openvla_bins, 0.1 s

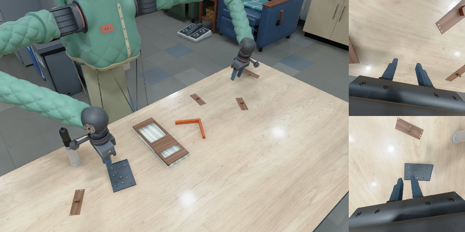R -247 171 980, 2 76 65, -62 -50 61, 20. L 366 -235 1586, -14 68 72, -75 40 -52, 48. Base. Camera 1693, -2 -76 -65

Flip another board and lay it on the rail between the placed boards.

128 128 128 128 128 128 48 138 118 140 129 119 121 111 128 128 128
